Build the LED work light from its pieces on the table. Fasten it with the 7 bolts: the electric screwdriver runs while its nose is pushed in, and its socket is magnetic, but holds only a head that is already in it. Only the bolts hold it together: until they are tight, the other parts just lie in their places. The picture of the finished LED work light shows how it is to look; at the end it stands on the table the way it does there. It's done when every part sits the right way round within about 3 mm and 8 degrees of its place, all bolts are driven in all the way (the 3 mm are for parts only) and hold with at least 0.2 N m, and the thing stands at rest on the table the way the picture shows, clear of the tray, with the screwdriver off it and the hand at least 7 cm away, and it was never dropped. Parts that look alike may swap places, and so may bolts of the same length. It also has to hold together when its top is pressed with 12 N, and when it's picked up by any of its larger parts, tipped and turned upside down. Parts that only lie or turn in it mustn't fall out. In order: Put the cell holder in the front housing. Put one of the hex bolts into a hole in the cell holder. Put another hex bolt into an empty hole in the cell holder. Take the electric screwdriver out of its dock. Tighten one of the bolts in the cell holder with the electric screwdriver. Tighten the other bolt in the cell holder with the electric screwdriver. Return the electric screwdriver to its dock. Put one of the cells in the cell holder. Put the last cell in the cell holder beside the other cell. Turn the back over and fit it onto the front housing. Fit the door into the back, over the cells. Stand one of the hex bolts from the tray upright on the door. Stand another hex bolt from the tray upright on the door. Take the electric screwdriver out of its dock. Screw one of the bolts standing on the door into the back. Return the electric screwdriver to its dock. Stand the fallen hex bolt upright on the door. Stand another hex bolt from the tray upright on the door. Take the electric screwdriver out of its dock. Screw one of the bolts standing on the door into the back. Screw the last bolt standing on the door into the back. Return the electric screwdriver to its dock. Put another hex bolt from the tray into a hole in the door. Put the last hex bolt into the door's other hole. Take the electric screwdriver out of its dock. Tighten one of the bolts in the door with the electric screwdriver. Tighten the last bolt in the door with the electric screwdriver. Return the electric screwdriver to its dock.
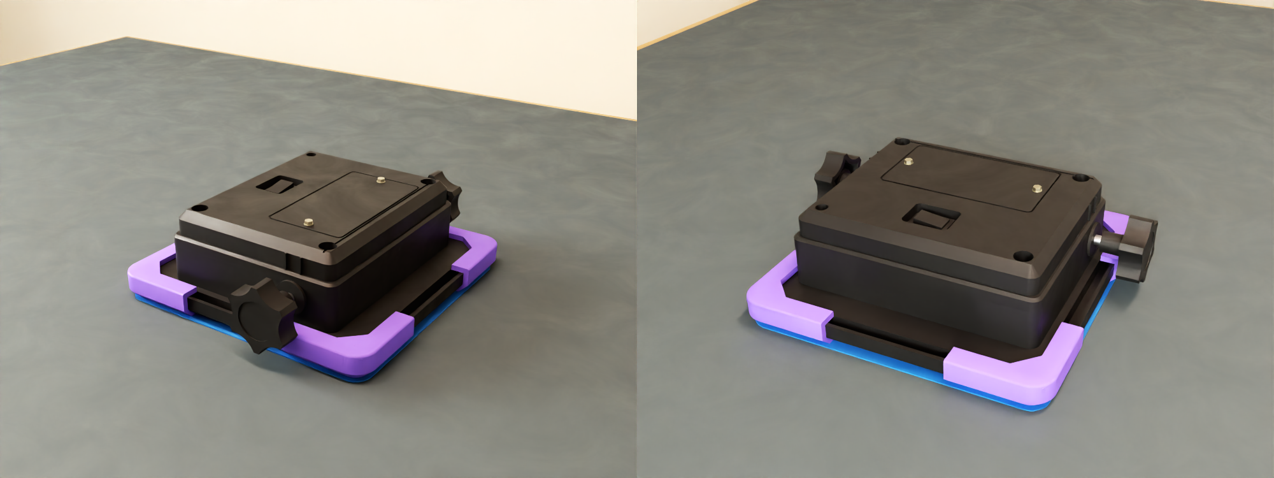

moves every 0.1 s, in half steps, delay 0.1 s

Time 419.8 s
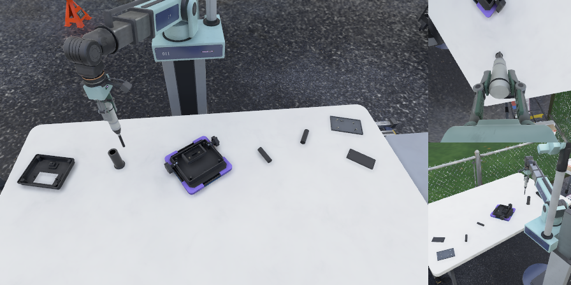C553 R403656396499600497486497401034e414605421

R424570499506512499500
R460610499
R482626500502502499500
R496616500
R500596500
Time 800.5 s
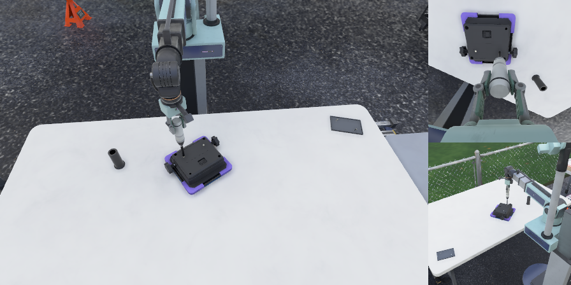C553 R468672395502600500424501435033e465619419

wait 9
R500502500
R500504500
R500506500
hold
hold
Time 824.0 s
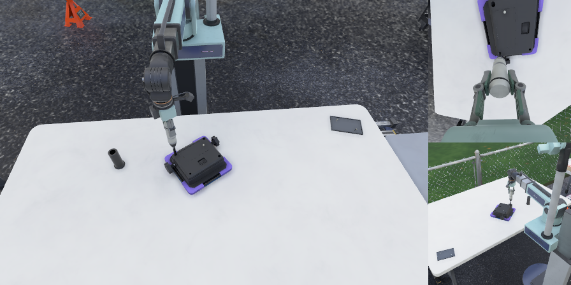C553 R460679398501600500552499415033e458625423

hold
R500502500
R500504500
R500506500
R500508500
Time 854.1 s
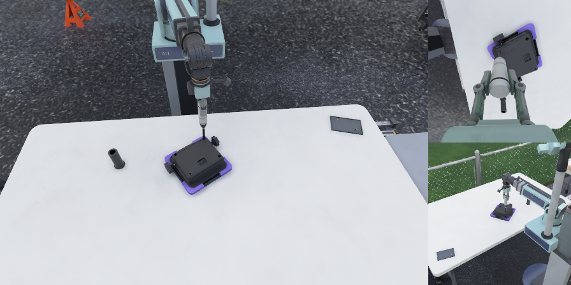C553 R489675420500600499522499402033e483621444

hold
hold
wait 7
R500500500
R500512500
R501524497502500499500
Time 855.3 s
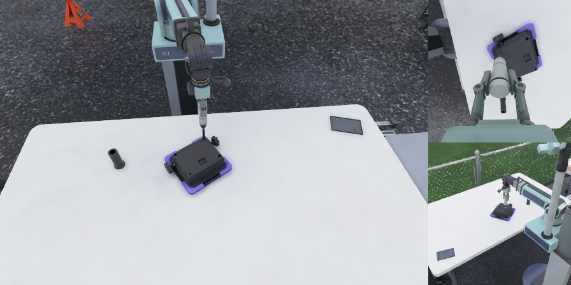C553 R489675420500600499522499402033e483622444

R501532497503500501500
hold
hold
R500502500
hold
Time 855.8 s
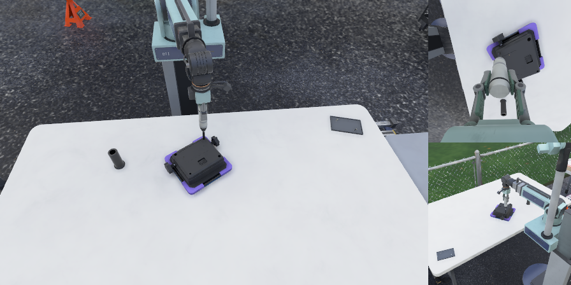C553 R489679419499600500522500402033e483625443

hold
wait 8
R500502500
R500504500
R500508500
hold
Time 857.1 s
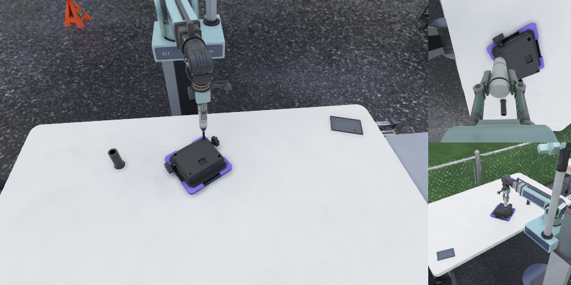C553 R489680419499600500522500402033e483625443

R500508500
hold
hold
R500506500
hold
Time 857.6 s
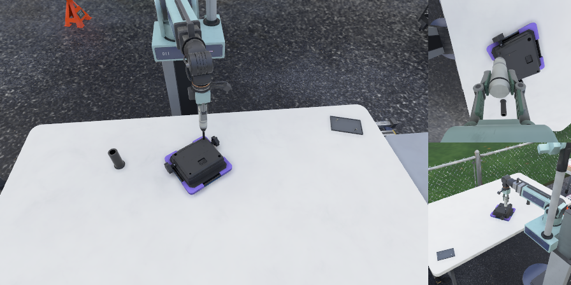C553 R489680419499600500522500402033e483626443

R502506499
hold
R500506500
R500506500
hold
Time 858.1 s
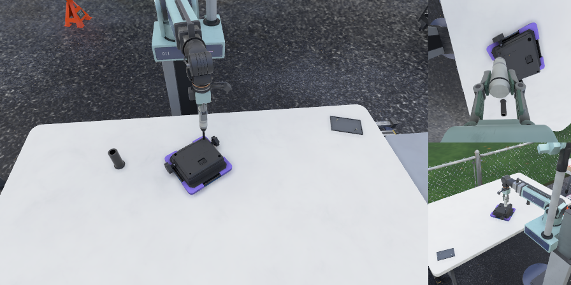C553 R489680419499600500522500402033e483626443

hold
R500506500
hold
hold
R500506500
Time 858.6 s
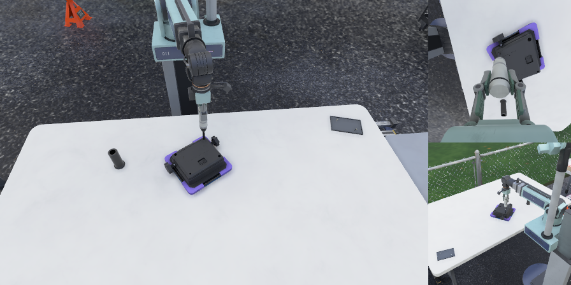C553 R489681419499600500522500402033e483626443

hold
hold
hold
R500506500
hold
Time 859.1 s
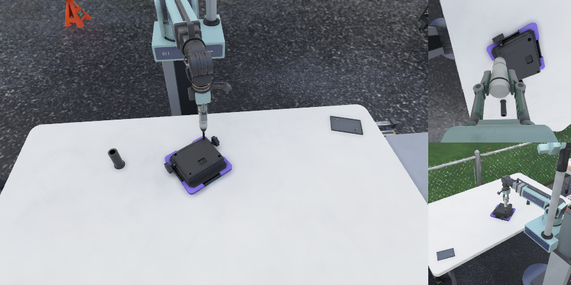C553 R489681419499600500522500402033e483626443

hold
R500506500
hold
R500506500
R502506499
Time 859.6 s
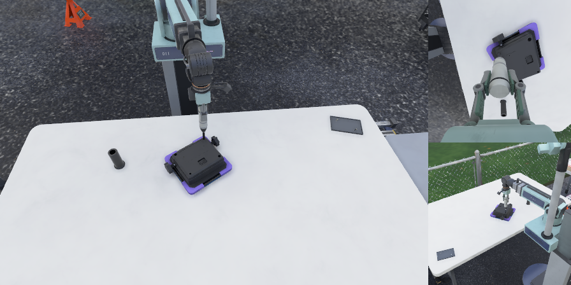C553 R489681419499600500522500402033e483626443

hold
hold
R500506500
hold
hold
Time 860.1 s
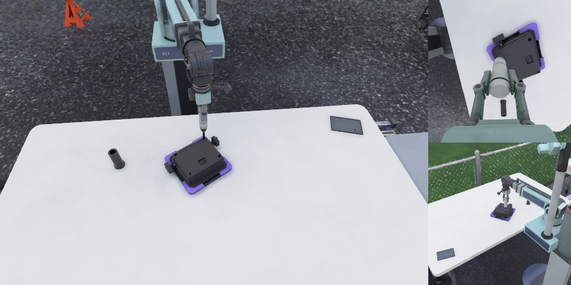C553 R489681419499600500522500402033e483626443

hold
hold
hold
hold
hold
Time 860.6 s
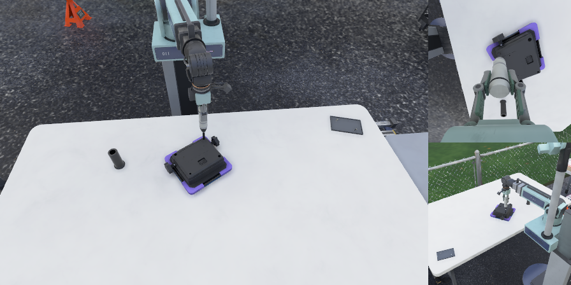C553 R489681419499600500522500402033e483626443

hold
hold
hold
hold
R500498500
R499478498
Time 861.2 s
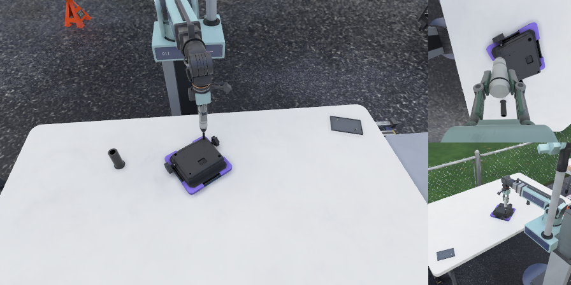C553 R489681419499600500522500402033e483626443

R499454498
R499440498
R500436500
R500458500
R500478500
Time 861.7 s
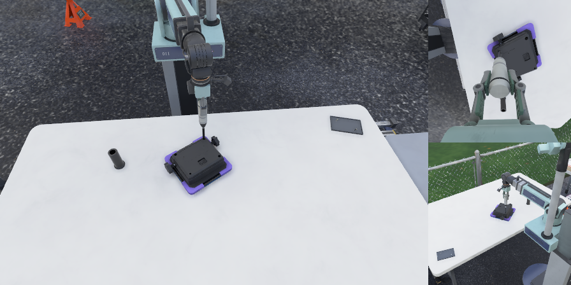C553 R489671419499600500522500402033e483618443

hold
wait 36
R498496501
R482492495499504498500
R459486488497510499500
R426478480495518498500
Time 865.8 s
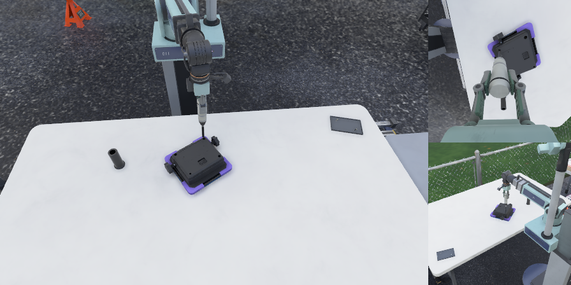C553 R487670418500600500520500402033e481617442

R399470475496522500500
R382466470496526500500
R374466467496528500500
R371466466496528500500
R369466467496528500500
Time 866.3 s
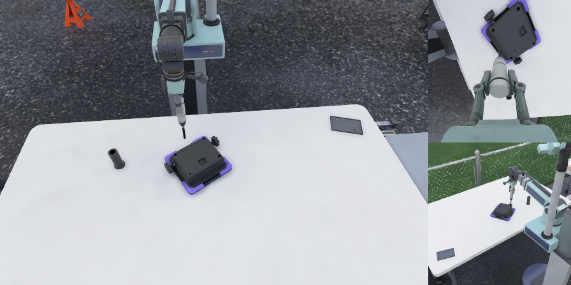C553 R464664412501600496502496400033e462612439

R369468467496528502500
R366470466496528502500
R366472466498528501500
R367474468498526501500
R367476468500526500500
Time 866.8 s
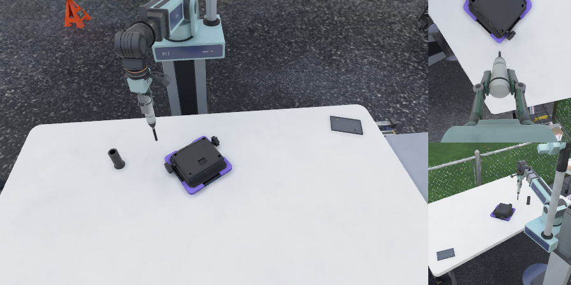C553 R436658406500600494482494402033e439607433

R369478467501524502500
R367480468501524502500
R367484468503524501500
R367494468504522500500
R373510470506520499500
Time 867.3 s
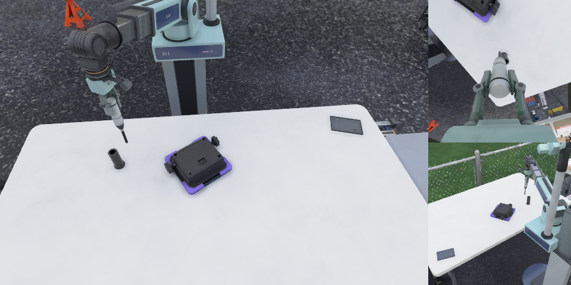C553 R406655398499600496464496407033e416604425

R402548476506516499500
R440586486505510497500
R476614496
R494622501
R499610503
